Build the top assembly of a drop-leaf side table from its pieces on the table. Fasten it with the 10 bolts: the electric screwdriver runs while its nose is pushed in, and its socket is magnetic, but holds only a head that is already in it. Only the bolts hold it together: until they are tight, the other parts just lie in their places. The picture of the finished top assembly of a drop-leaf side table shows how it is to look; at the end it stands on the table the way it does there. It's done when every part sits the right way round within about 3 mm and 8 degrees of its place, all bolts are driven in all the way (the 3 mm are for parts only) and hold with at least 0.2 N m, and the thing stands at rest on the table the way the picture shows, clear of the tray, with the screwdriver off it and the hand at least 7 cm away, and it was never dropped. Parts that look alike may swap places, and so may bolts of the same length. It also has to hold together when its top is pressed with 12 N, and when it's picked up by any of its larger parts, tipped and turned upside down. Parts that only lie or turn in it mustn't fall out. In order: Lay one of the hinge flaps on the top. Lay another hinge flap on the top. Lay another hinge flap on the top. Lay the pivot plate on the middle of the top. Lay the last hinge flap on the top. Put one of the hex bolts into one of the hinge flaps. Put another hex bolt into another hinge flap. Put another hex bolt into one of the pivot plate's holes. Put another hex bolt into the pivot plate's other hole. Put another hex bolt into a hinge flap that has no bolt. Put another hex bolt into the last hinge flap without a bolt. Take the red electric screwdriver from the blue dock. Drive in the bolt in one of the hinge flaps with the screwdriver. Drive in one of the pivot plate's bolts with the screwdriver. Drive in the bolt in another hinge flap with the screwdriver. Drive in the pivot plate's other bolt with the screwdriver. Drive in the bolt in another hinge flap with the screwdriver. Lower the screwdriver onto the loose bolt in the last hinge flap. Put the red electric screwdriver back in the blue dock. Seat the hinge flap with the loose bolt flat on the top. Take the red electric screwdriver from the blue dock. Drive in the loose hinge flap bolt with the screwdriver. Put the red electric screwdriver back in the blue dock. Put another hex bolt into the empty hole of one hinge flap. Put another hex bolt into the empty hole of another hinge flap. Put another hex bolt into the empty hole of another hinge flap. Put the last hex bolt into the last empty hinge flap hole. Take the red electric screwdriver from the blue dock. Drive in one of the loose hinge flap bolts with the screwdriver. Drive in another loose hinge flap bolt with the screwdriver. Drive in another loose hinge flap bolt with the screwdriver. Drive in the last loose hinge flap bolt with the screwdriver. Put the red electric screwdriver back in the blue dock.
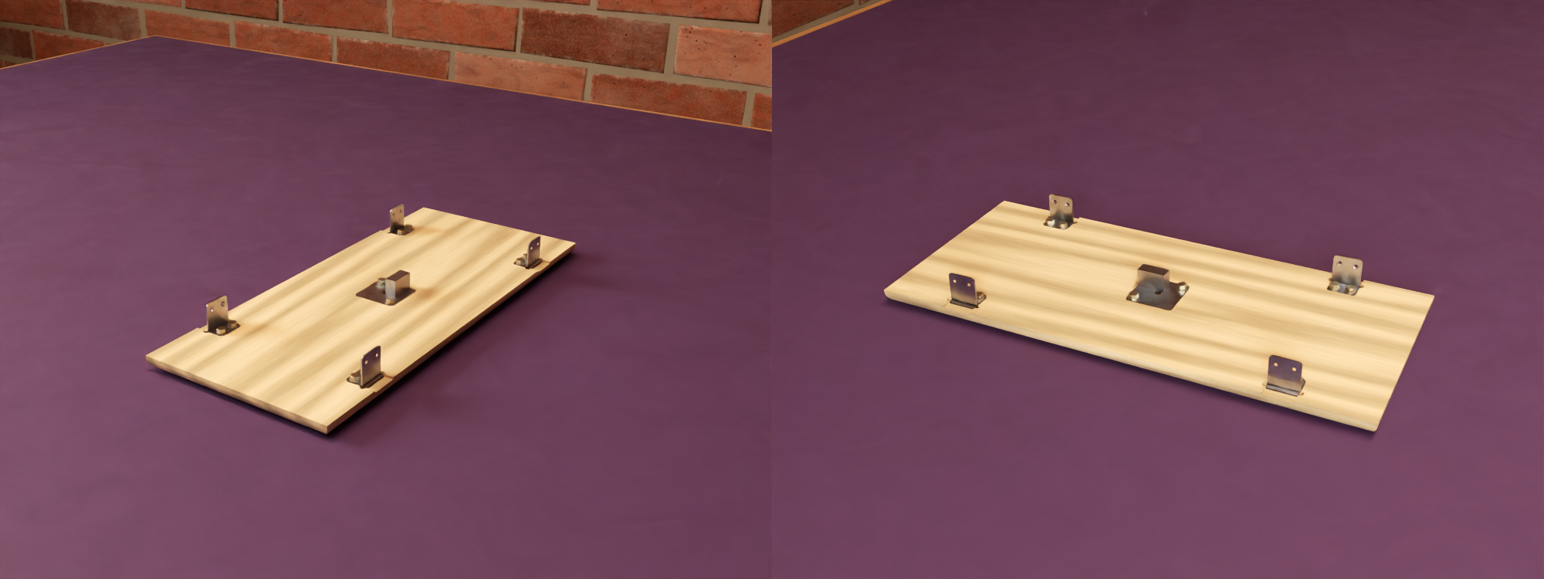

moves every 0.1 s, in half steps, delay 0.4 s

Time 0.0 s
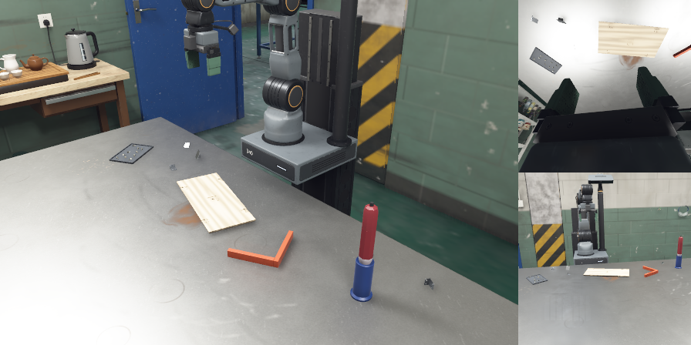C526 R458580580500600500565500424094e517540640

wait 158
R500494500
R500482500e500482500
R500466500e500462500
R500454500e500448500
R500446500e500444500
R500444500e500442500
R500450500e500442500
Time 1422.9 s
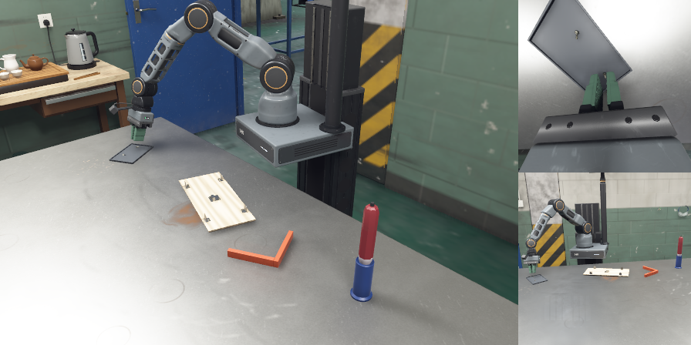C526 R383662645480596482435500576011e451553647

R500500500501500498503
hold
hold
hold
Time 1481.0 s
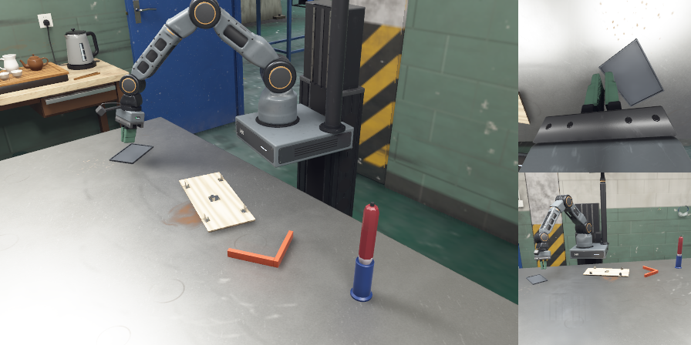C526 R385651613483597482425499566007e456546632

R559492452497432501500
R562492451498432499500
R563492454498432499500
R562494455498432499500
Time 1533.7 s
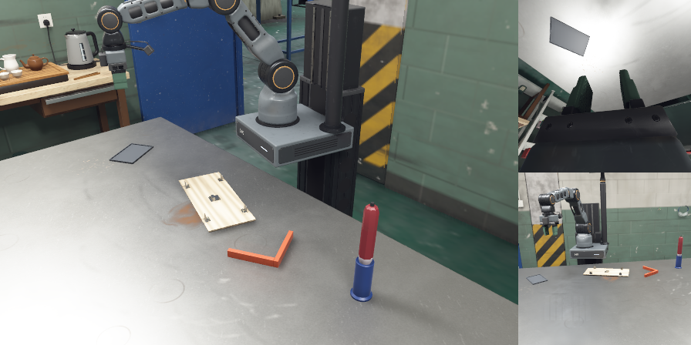C526 R391596597500600500533499406046e471535624

R520498465500492500500 B479499552
R521500466500492500500 B476499559
R520500472500492500500 B473498565
R520500475499494501500 B470498572
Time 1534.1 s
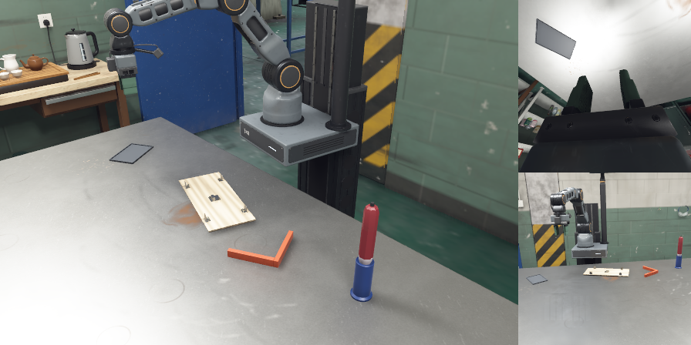C526 R406596580501600500547499412046e480535619

R520500477499494501500 B468498575
R518498484500496500500 B467498577
R514498489500496500500 B467497581
R510500490 B466497583
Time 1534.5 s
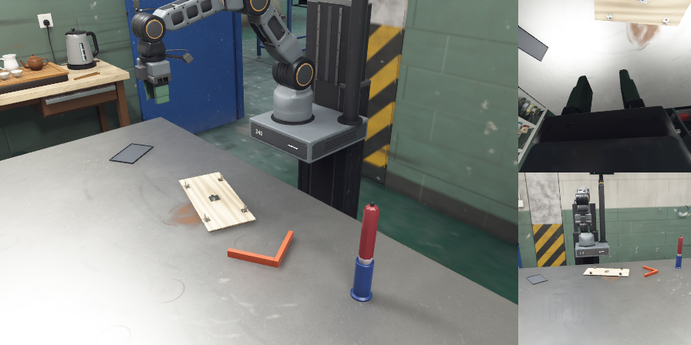C526 R436596558500600500567500426046e497535615

R510500494500498500500 B465497582
R502500499 B466497579
R496500502 B467497578
R493500503 B468497575
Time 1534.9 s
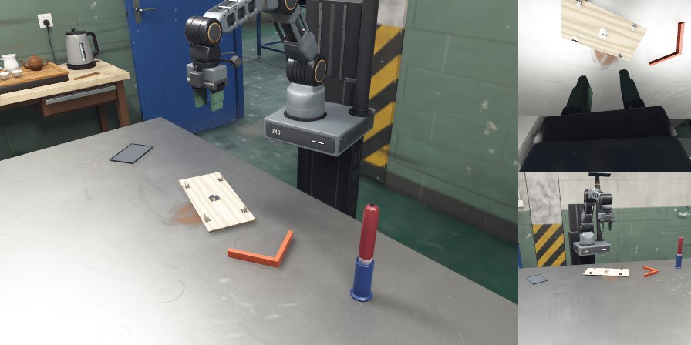C526 R475596544500600500584500446046e519535616

R487500506500502500500 B471498569
R479500507500504500500 B473498563
R475500505500506500500 B475498558
R475498506500506500500 B478498552
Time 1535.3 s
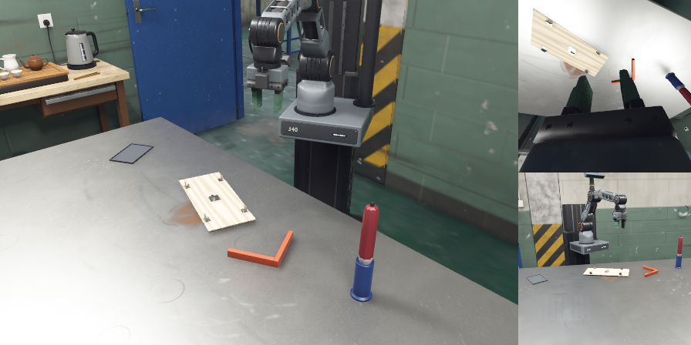C526 R512596543500600500595500468046e538535623

R470500505500506500500 B482499542
R464502505500506500500 B486499534
R460500506500508500500 B489499527
R464500505500508500500 B493499518
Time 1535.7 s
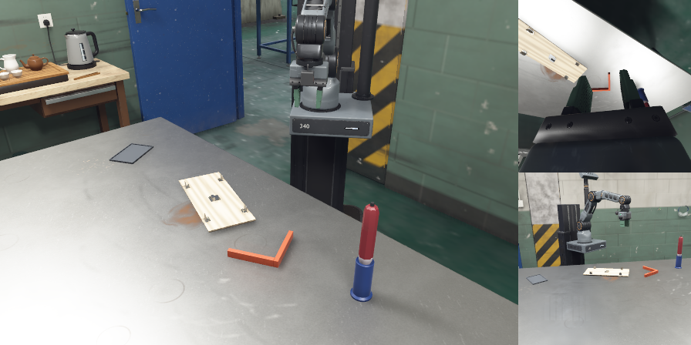C526 R533596549500600500598500481046e547535630

R460502504500508500500 B497499509
R460502504500506500500 B503499503
R468500504500506500500 B511499503
R484500500 B521499506
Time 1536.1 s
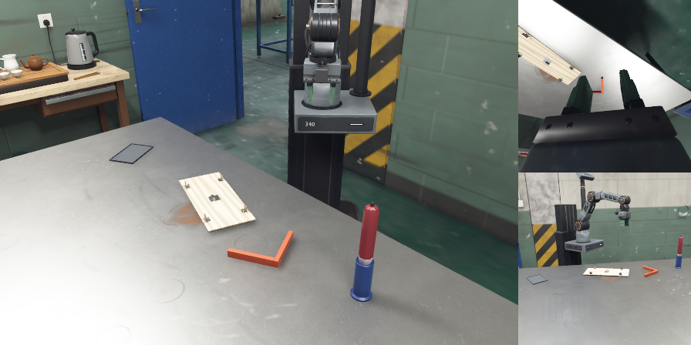C526 R540596554500600500599500485046e552535637

R500502498500500500500 B530500510
R510502496500498500500 B539500514
R514500496 B546500514
R508500496500498500500 B554501514
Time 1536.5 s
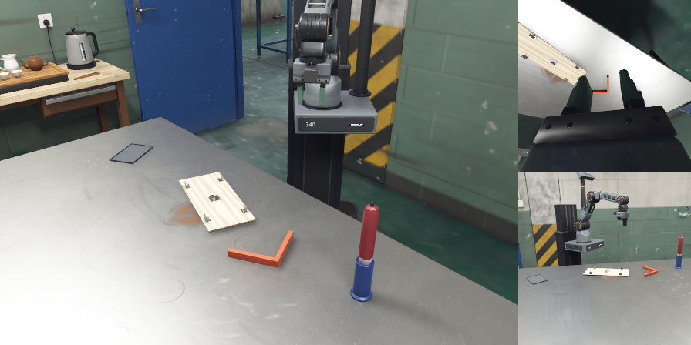C526 R533596550500600500598500481046e549535633

R504502498 B560501516
R506502498 B564501515
B567501515
B569502516
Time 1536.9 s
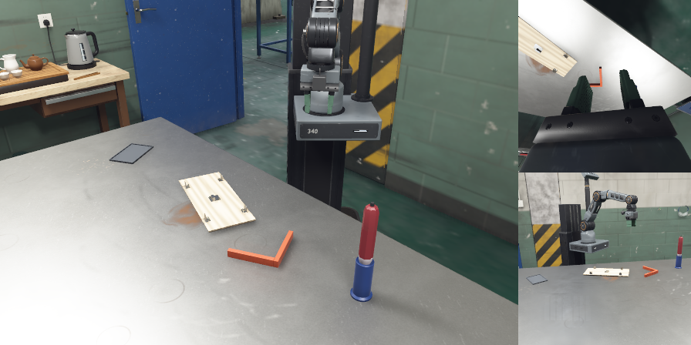C526 R537596533500600500599500484046e551535619

R502500498 B570502516
B568502514
R496496504 B567502512
R494500499 B564502511
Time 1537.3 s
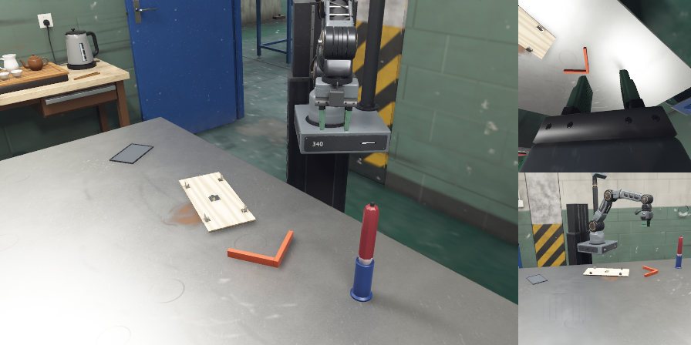C526 R545596501500600500599500489046e554535584

R494500501 B558501509
R494500503500502500500 B552501508
R492498503 B546501507
B538501506
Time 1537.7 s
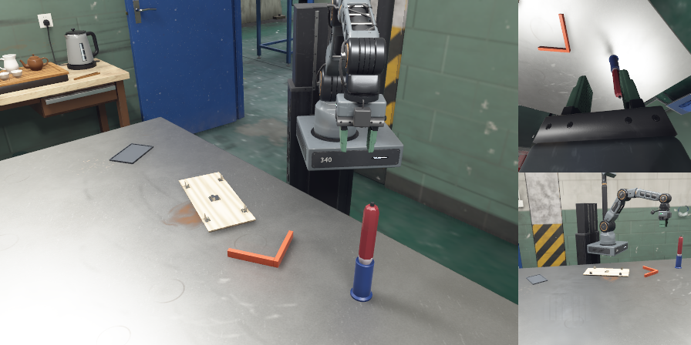C526 R552596471500600500600500493046e558535555

R494498501 B529501503
R492500503500502500500 B519501502
R491498503 B510501500
R493498503500502500500
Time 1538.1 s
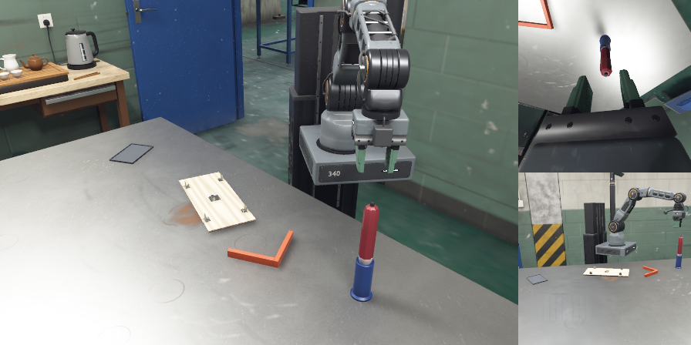C526 R556596451500600500600500495046e561535535

R495500503
R498500502
hold
hold
